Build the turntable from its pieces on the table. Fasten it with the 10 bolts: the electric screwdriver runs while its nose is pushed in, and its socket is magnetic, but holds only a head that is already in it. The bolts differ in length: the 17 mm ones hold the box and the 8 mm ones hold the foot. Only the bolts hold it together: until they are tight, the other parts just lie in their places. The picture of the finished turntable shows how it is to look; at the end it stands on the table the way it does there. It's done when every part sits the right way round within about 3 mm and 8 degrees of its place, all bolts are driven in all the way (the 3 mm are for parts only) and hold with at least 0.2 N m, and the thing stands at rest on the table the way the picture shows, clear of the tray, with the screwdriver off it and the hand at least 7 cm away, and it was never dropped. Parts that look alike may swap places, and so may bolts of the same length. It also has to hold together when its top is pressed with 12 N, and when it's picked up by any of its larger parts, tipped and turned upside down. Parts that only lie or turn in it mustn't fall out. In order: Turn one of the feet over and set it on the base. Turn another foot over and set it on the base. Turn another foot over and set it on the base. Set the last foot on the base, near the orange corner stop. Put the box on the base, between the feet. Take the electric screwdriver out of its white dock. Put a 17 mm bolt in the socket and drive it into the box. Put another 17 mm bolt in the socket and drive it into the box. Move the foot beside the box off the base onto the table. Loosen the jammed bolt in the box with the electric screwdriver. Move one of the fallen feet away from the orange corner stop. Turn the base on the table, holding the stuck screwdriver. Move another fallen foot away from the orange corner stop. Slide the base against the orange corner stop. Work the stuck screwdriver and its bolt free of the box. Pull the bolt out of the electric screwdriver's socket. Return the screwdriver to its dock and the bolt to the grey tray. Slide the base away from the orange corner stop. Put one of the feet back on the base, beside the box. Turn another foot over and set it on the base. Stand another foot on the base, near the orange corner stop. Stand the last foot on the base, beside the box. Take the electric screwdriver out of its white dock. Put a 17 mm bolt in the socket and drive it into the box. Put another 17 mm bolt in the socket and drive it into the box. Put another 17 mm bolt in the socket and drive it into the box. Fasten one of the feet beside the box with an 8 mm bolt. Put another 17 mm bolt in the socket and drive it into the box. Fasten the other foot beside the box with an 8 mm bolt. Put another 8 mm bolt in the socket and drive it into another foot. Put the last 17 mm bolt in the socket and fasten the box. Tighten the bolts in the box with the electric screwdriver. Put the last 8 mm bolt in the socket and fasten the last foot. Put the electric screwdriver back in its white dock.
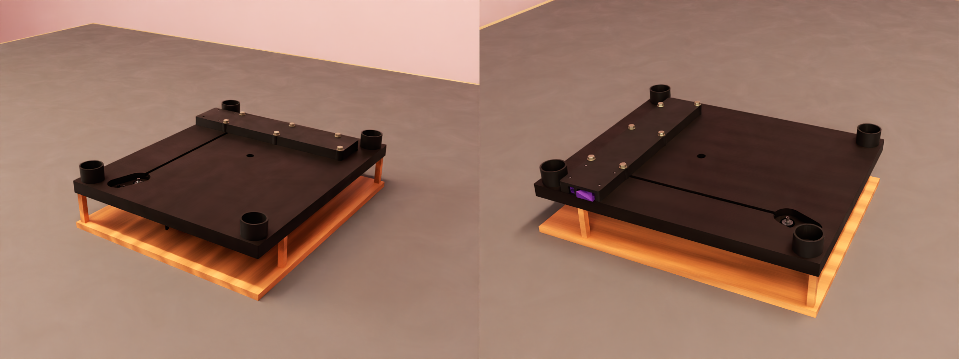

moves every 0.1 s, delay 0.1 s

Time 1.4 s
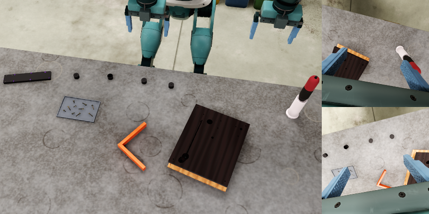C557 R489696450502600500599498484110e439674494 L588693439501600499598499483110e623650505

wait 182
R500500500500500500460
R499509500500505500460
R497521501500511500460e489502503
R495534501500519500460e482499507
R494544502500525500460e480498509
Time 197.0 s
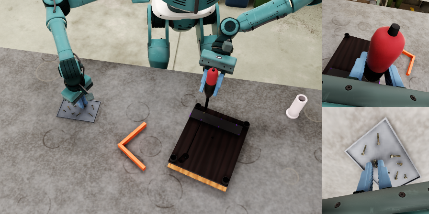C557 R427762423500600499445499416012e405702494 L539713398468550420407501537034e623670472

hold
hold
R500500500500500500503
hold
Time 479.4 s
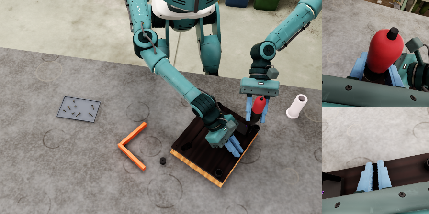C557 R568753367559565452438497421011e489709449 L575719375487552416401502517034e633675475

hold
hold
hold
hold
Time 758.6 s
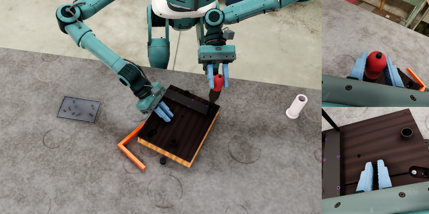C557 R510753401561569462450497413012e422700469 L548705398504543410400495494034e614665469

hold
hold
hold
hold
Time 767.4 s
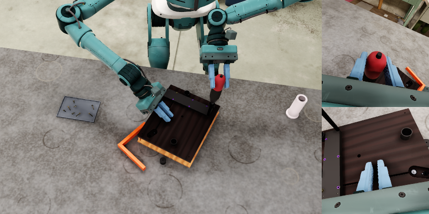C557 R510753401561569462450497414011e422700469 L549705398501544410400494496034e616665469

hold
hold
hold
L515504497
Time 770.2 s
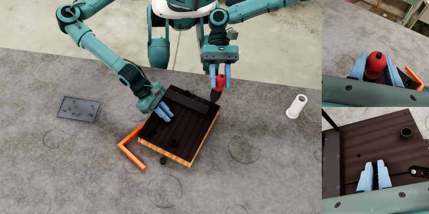C557 R510753401561569462450497414011e422700469 L549705398500544410400493497034e617665470

L517507496
hold
L517508496501496500500
L517508496
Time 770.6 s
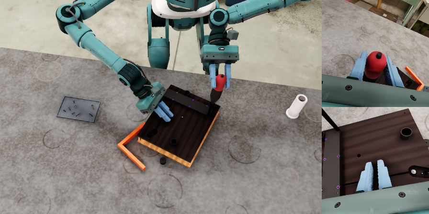C557 R510753401561569462450497414011e422700469 L549705398500544410400493497034e618665470

hold
L517508495
hold
hold
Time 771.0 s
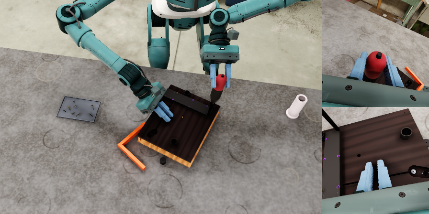C557 R510753401561569462450497414011e422700469 L549705398500543410400492497034e618665470

hold
hold
hold
hold
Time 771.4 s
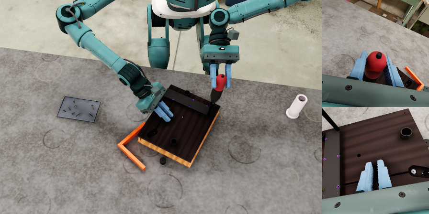C557 R510753401561569462450497414011e422700469 L549705398499544410400492497034e618665470

hold
hold
hold
hold
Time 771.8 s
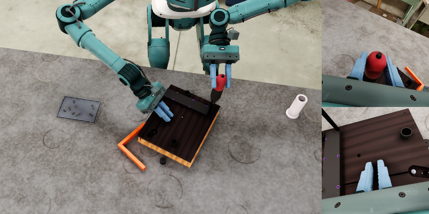C557 R510753401561569462450497414011e422700469 L550705398500543410400492497034e618665470

hold
hold
L517508496501497499500
hold
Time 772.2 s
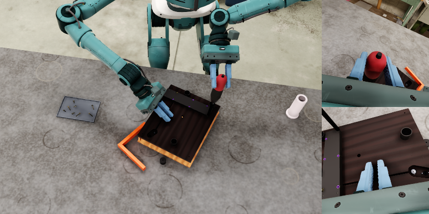C557 R510753401561569462450497414011e422700469 L550705398499543410400492497034e618665470

L518508495
hold
L518509495501496499500
L518509496
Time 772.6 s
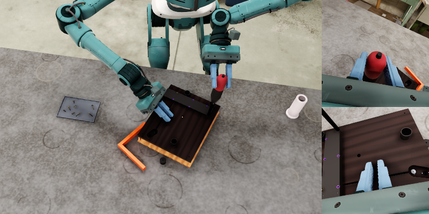C557 R510753401561569462450497414011e422700469 L550705398499543410400492498034e619666471

hold
hold
hold
hold
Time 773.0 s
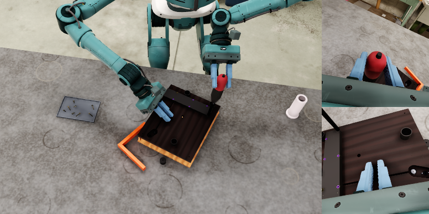C557 R510753401561569462450497414011e422700469 L550705399498543410400491498034e619666471

hold
hold
hold
hold
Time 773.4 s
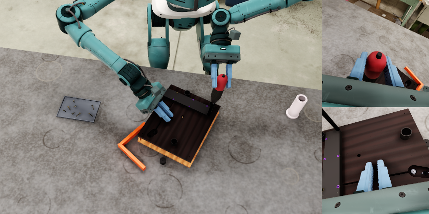C557 R510753401561569462450497414011e422700469 L550705399498543410400491498034e619666471

hold
hold
hold
hold
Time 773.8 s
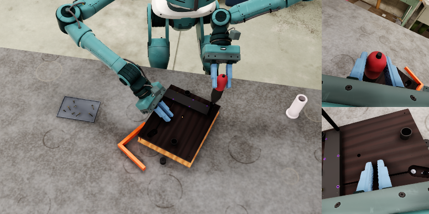C557 R510753401561569462450497414011e422700469 L550705399498543410400491498034e619666471

hold
hold
L518509495
L519509495501497499500
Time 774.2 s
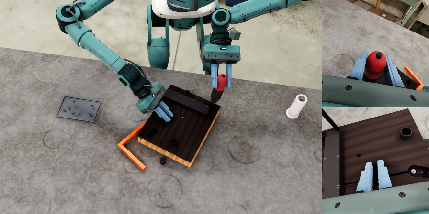C557 R510753401561569462450497414011e422700469 L550705398498543410400491498034e619666471

hold
L519509496502496499500
hold
L518510496502496499500
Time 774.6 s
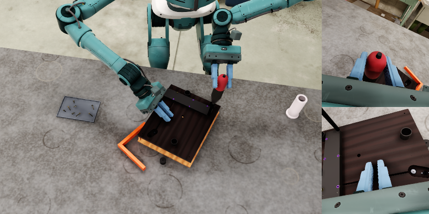C557 R510752401562569462450497413011e422700469 L550705398497543410400491499034e620666471

L518510496
hold
hold
hold
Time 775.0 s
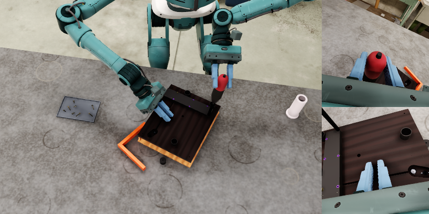C557 R510752401562569462450497414011e422700469 L551705398497543410400491499034e621666471

hold
hold
hold
hold
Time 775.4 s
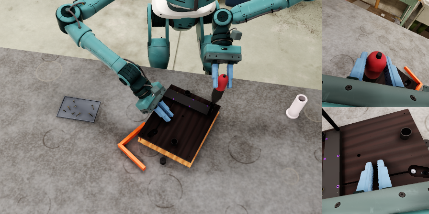C557 R510752401562569462450497414011e422700469 L551705398497543410400491499034e621666471

hold
hold
hold
hold
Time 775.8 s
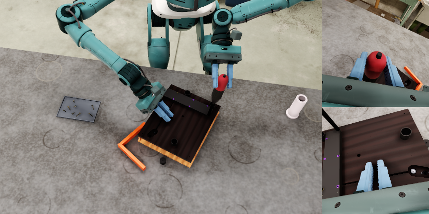C557 R510752401561569462450497414011e422700469 L551705398497543410400491499034e621666471

hold
hold
hold
L518510496502496499500
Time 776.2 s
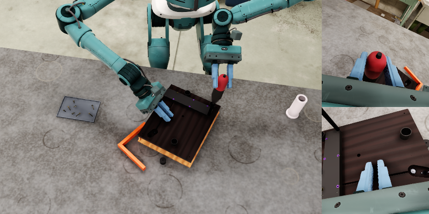C557 R510752401561569462450497414011e422700469 L551705398497543410400491499034e621666471

hold
hold
L518510496502496500500
L518511496
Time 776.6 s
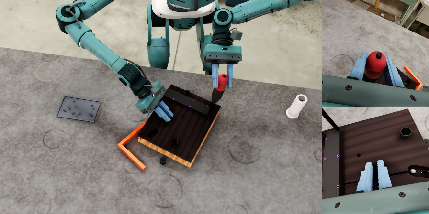C557 R510752401561569462450497414011e422700469 L551706398497543410400490499034e621666471

hold
hold
hold
hold
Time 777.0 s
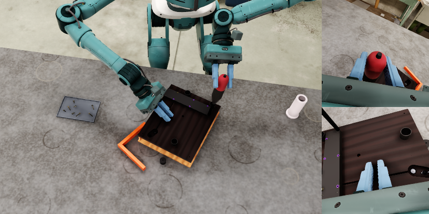C557 R510752401562569462450497414011e422700469 L551705398496543410400490499034e621666471

hold
hold
hold
hold
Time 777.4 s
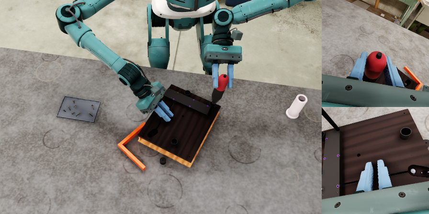C557 R510752401562569462450497414011e422700469 L551706398497543410400490499034e621666471

hold
hold
hold
hold
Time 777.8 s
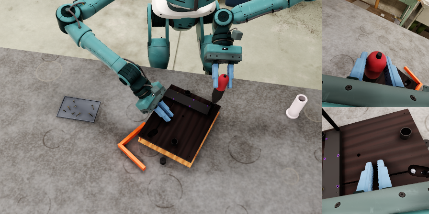C557 R510752401561569462450497414011e422700469 L551705398497543410400490499034e621666471

hold
hold
L518511495503497500500
hold
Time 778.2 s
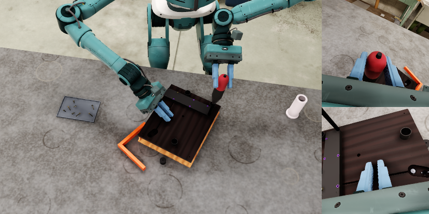C557 R510752401561569462450497414011e422700469 L551705398496543410400490499034e621666471

hold
L518511495
hold
hold
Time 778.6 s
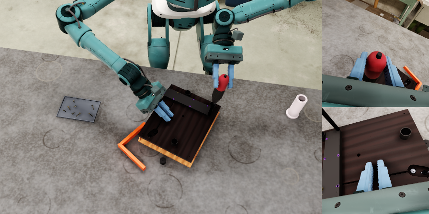C557 R510752401562569462450497414011e422700469 L551706398495543410401490500034e622667471

hold
hold
hold
hold
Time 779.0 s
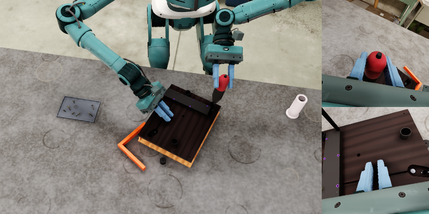C557 R510752401562569462450497414011e422700469 L551706398495543410401490500034e622667471

hold
hold
hold
hold
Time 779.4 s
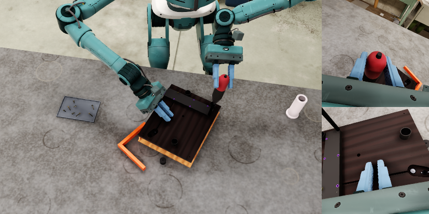C557 R510752401562569462450497414011e422700469 L551706398495543410401490500034e622667471

hold
hold
hold
hold
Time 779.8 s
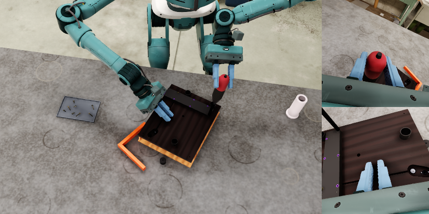C557 R510752401562569462450497414012e422700469 L551706398495543410401490500034e622667471

hold
hold
hold
L518511495
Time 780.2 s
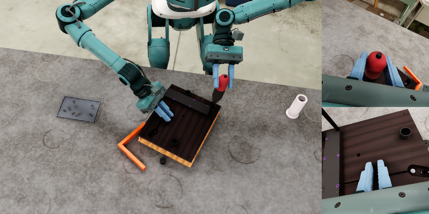C557 R510752401562569462450497414011e422700469 L551705398496543410401490500034e622666471

L519511496
L519511496502496500500
hold
hold
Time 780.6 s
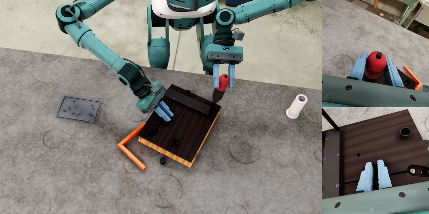C557 R510752401562569462450497414011e422700469 L551706398495543410401489500034e622667472

hold
L519511495
hold
hold
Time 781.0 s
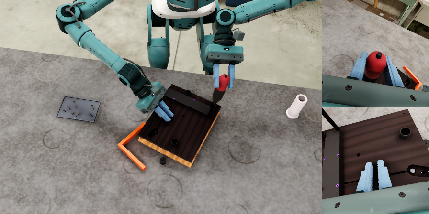C557 R510752401562569462450497414012e422700469 L552706398495543410401489500034e623667472

hold
hold
hold
hold
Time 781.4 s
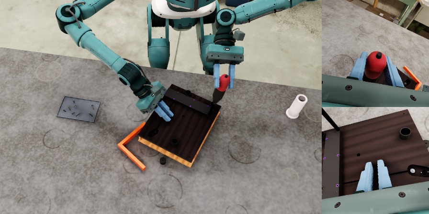C557 R510752401562569462450497414012e422700469 L552706398495543410401489500034e623667472

hold
hold
hold
hold
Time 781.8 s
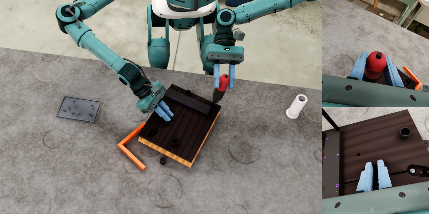C557 R510752401562569462450497414011e422700469 L552706398495543410401489500034e623667472

hold
hold
hold
hold
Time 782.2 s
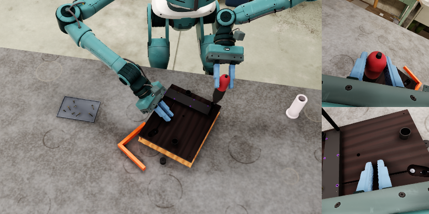C557 R510752401562569462450497414012e422700469 L552706398495543410401489500034e623667472

hold
hold
hold
hold
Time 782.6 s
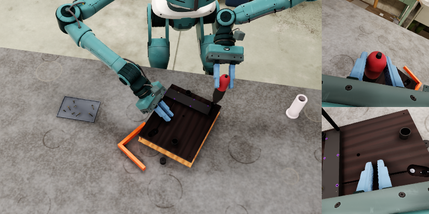C557 R510752401562569462450497414012e422700469 L552706398495543410401489500034e623667472

hold
hold
hold
hold
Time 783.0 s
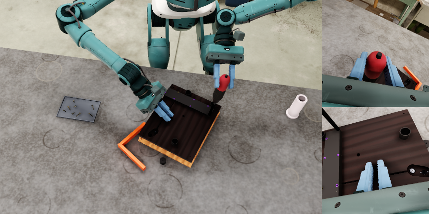C557 R510752401562569462450497414012e422700469 L552706398495543410401489500034e623667472

hold
hold
hold
hold
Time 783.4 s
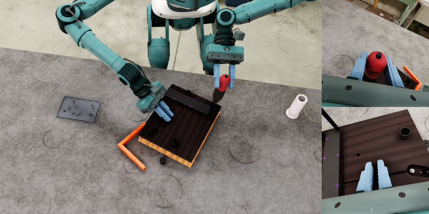C557 R510752401562569462450497414011e422700469 L552706398495543410401489500034e623667472

hold
hold
hold
hold
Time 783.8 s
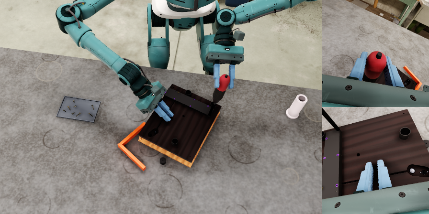C557 R510752401562569462450497414012e422700469 L552706398495543410401489500034e623667472

L518511495503496500500
hold
hold
hold
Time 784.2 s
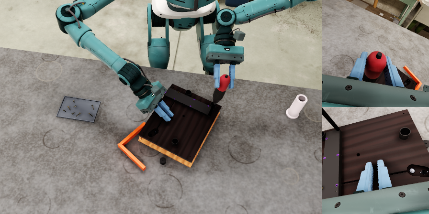C557 R510752401562569462450497414011e422700469 L552706398495543410401489501034e623667472

hold
hold
hold
hold
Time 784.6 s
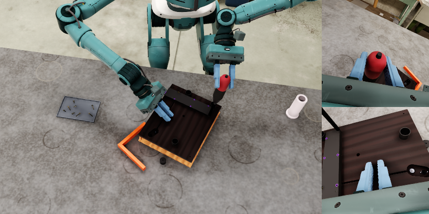C557 R510752401562569462450497414012e422700469 L552706398495543410401489501034e623667472

hold
hold
hold
L517511496
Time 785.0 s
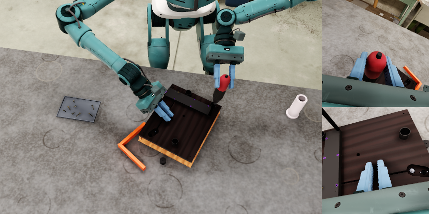C557 R510752401562569462450497414012e422700469 L552706398495543410401489501034e623667472

hold
hold
hold
hold
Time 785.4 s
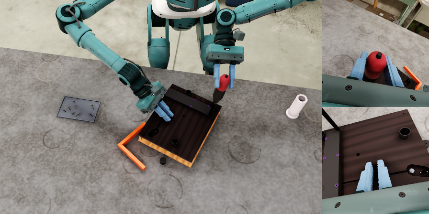C557 R510752401562569462450497414012e422700469 L552706398495543410401489501034e623667472

hold
hold
hold
hold
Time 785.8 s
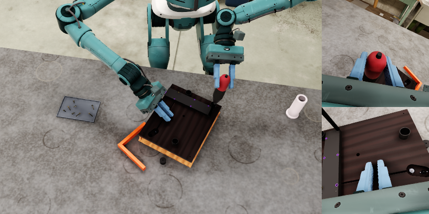C557 R510752401562569462450497414012e422700469 L552706398495543410401489501034e623667472

hold
hold
hold
hold
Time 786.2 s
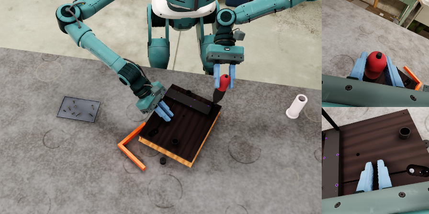C557 R510752401562569462450497414012e422700469 L552706398495543410401489501034e623667472

hold
hold
hold
hold
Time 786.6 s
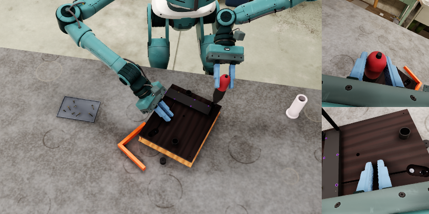C557 R510752401562569462450497414012e422700469 L552706398495543410401489501034e623667472

hold
hold
hold
hold
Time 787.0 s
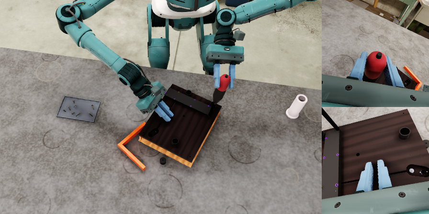C557 R510752401562569462450497414012e422700469 L552706398495543410401489500034e623667472

hold
hold
hold
L516510496
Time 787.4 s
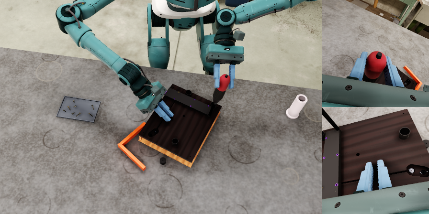C557 R510752401562569462450497414011e422700469 L552706398495543410401490501034e623667472

L514510496502497499500
L513509496
L514509495503496500500
L513509495503496500500
